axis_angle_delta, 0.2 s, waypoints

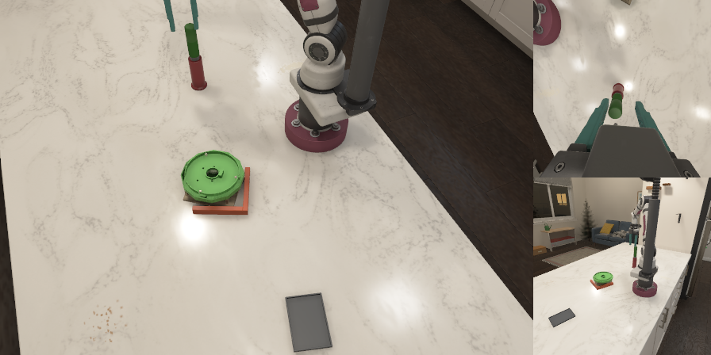R 257 -278 228, 1 3 -100, 96 -27 0, 48. Camera 464 763 943, -23 -56 -80, -92 39 -1

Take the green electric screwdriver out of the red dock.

position: -1.8 -2.3 0.2; rotation: -0.32 0.14 -0.94 4.3
